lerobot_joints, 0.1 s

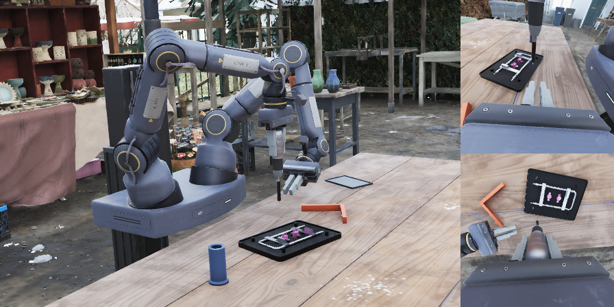R joints -15 34 33 92 -33 77 59, 403 6 232, 0 -1 -100, 0 -100 1, 35. L joints 19 40 -4 120 61 58 20, 379 101 88, 8 -92 -38, -100 -9 0, 10. Torso joints 455. Base. Camera 1277 -1397 583, -58 79 -21, 81 58 -6
{"right_j1.pos": -14.8, "right_j2.pos": 33.6, "right_j3.pos": 33.2, "right_j4.pos": 92.4, "right_j5.pos": -32.7, "right_j6.pos": 77.1, "right_j7.pos": 58.6, "right_grip.pos": 31, "left_j1.pos": 18.6, "left_j2.pos": 39.5, "left_j3.pos": -4.4, "left_j4.pos": 120.2, "left_j5.pos": 61.2, "left_j6.pos": 57.9, "left_j7.pos": 19.8, "left_grip.pos": 9, "t1.pos": 454.6, "forward.pos": 0.0, "left.pos": 0.0, "turn_left.pos": 0.0}

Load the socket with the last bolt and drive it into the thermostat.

{"right_j1.pos": -9.3, "right_j2.pos": 33.6, "right_j3.pos": 32.2, "right_j4.pos": 91.1, "right_j5.pos": -34.1, "right_j6.pos": 76.5, "right_j7.pos": 52.1, "right_grip.pos": 0, "left_j1.pos": 11.8, "left_j2.pos": 31.5, "left_j3.pos": -9.5, "left_j4.pos": 118.0, "left_j5.pos": 52.0, "left_j6.pos": 54.8, "left_j7.pos": 33.2, "left_grip.pos": 9, "t1.pos": 454.8, "forward.pos": 0.0, "left.pos": 0.0, "turn_left.pos": 0.0}
